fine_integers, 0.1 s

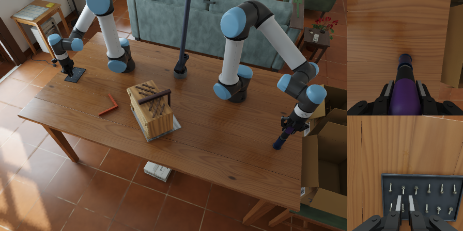R 301 -725 44, 0 0 -100, -99 -13 0, 9. L 380 722 177, 1 -1 -100, 0 100 -1, 36. Camera 1204 375 1169, -57 -20 -80, -34 94 0
30103,-72503,4368,-23572,20713,7,935,37980,72186,17663,67,31363,-92,3550

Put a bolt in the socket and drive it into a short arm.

30379,-72785,4055,-23324,21052,61,967,37981,72179,17563,63,31365,-50,2570
